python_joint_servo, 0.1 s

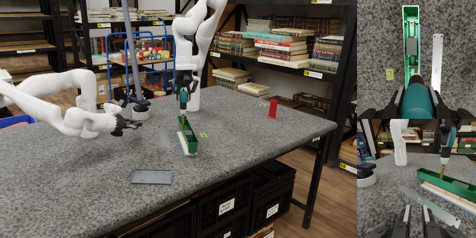R joints -66 86 -72 113 13 55 100, 348 -217 132, -25 91 -32, 96 26 0, 17. L joints 14 33 -48 90 26 68 -39, 388 10 223, 0 0 -100, -47 -88 0, 37. Camera 1412 -773 628, -75 55 -37, 59 81 1
right.servo_j([-1.160, 1.497, -1.255, 1.978, 0.235, 0.963, 1.742])
right.gripper.move(0.017)
left.servo_j([0.242, 0.569, -0.844, 1.575, 0.450, 1.194, -0.679])
left.gripper.move(0.037)

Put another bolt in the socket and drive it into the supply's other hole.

left.servo_j([0.250, 0.570, -0.842, 1.574, 0.450, 1.201, -0.685])
left.gripper.move(0.027)
